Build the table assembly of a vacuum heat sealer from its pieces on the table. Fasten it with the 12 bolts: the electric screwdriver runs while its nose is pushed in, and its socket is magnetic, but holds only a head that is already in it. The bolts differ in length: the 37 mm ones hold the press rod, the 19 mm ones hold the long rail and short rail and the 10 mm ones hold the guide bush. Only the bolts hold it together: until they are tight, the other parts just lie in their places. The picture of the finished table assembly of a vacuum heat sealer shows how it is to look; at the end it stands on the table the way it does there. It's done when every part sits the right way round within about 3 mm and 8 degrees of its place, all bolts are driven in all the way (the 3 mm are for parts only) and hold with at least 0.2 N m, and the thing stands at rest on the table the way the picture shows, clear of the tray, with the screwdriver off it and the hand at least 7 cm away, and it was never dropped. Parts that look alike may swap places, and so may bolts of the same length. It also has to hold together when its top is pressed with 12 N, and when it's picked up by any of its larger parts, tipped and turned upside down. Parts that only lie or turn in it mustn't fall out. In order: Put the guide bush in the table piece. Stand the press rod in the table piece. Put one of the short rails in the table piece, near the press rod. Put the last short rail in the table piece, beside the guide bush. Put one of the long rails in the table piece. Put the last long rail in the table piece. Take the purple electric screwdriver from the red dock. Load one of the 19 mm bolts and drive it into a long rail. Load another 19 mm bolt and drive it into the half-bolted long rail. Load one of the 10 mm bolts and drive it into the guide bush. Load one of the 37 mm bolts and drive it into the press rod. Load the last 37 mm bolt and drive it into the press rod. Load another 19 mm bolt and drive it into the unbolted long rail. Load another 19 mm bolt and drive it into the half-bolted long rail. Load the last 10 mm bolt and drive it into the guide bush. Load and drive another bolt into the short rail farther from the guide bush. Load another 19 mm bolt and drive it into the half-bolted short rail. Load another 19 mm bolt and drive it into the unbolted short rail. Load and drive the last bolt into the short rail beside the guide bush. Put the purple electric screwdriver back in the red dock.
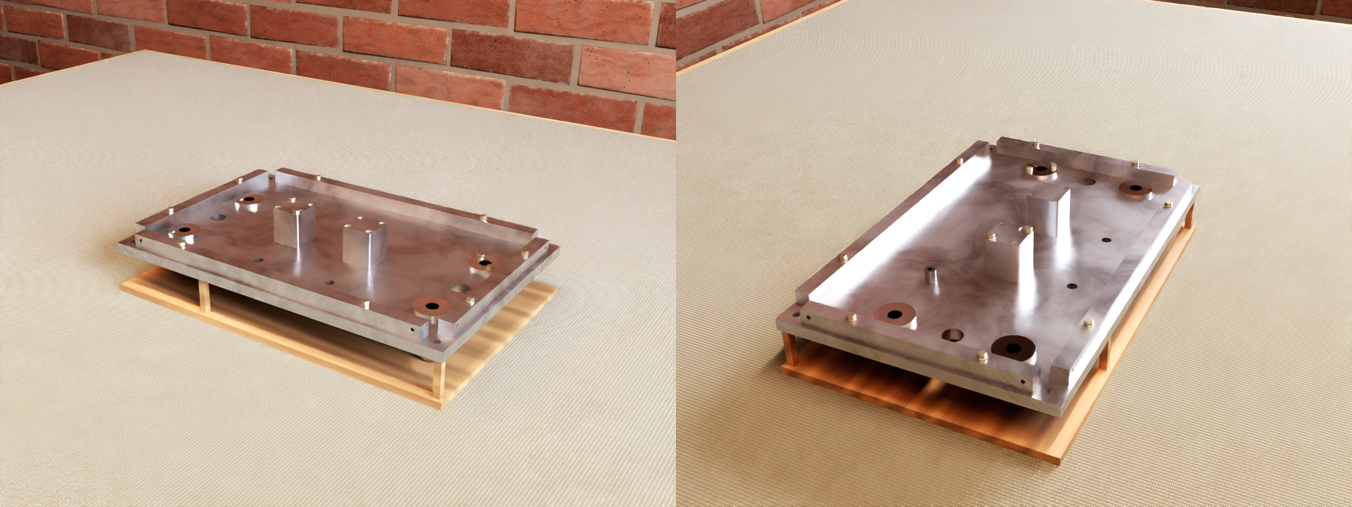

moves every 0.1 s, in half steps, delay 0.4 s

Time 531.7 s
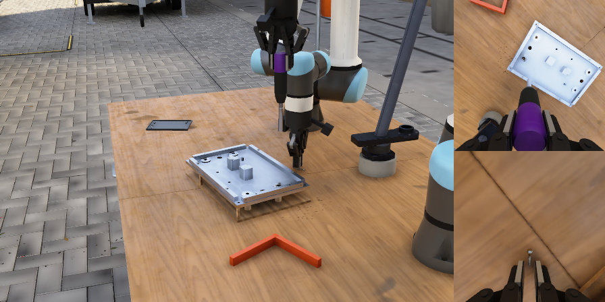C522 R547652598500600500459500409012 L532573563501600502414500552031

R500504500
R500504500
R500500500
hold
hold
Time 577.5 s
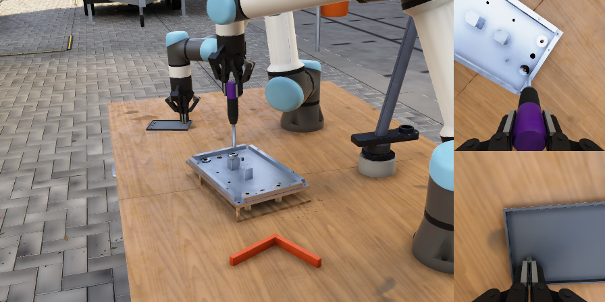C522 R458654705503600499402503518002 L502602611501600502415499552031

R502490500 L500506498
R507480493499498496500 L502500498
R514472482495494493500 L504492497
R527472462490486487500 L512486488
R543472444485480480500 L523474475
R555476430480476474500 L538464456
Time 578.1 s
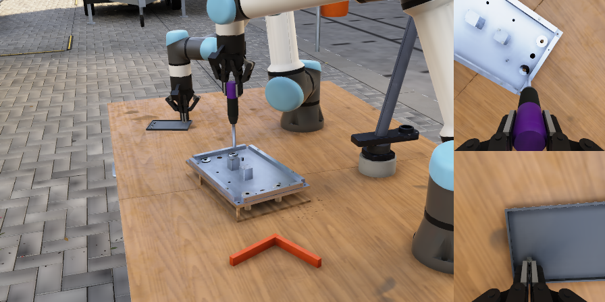C522 R459652705503600499402503518002 L502602610501600503414499552031

R563480418476474471500 L547462447
R565486416474472471500 L558460437
R561488419472474474500 L565460430
R561486419470476474500 L569458428
R567484416468474474500 L569458428
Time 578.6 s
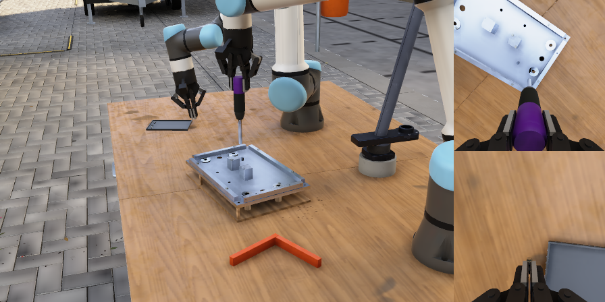C522 R467646693517598491402517503002 L507597605500600502414499552031

R569484414466474474500 L565460430
R566484412464476475500 L563462433
R563484416462480477500 L563460433
R561484419463480479500 L565458430
R561484419463482479500 L558464437
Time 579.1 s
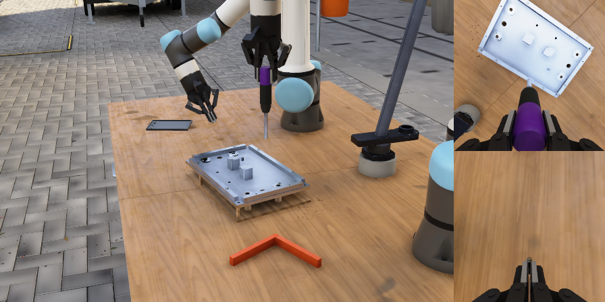C522 R487642668546585474413537469002 L526586585500600503415499552031

R565484416461482479500 L551468446
R565484418459484479500 L539476460
R561484419459488481500 L526482472
R561486417459490481500 L512490484
R565486416457490482500
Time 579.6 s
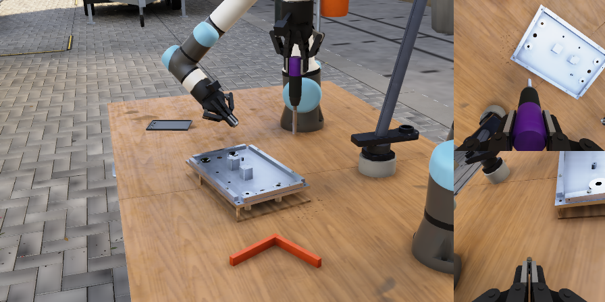C522 R504638646567563461430538440002 L543576567500600503415499552031

R565484416455492482500
R561484417455494482500
R554486424459496483500
R546488437466498487500
R534492455474500489500
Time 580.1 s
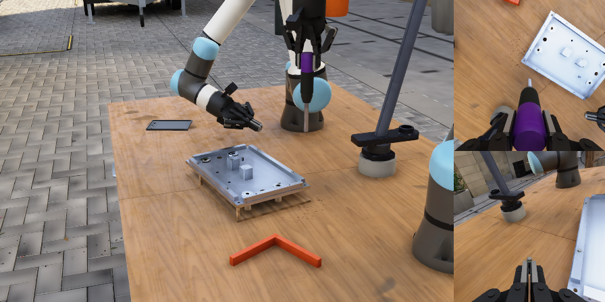C522 R522633623581534452444521420002 L547573562501600502414499552031

R522496469483502492500
R512498482489502495500
hold
hold
hold
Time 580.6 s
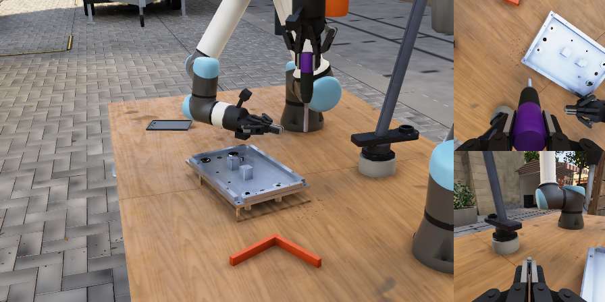C522 R534630607586510450449503414002 L547573562501600502415499552031

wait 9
L501500506
L498500514
L492502529
L489506550
L483510569
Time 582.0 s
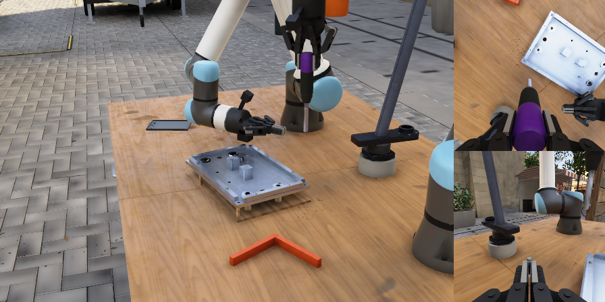C522 R535630604586505448448500414002 L547573562501600502414499552031

L481510581
L480512586
L479512584
L479512582
L481514577
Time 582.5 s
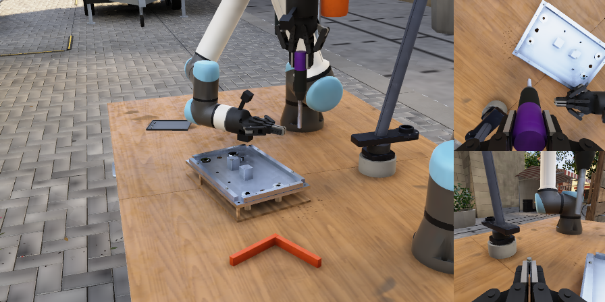C522 R535630604586506448448500414002 L544575575501600501414500552031

L483516569
L489514552
L492510531
L496506515
L499504504
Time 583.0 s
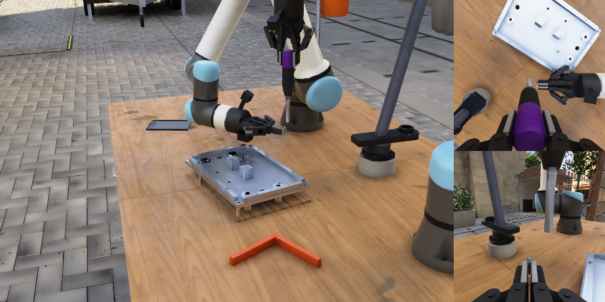C522 R535630604586506448448500414002 L539579597501600501415500552031

hold
hold
hold
hold
hold
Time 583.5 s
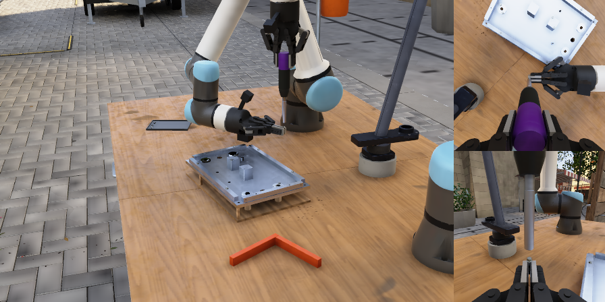C522 R535630604585505448448500414002 L538581603501600502415499552031

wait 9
L500500500
L500504500
L500508500
L500508500
L500506500
L500506500
L500506500
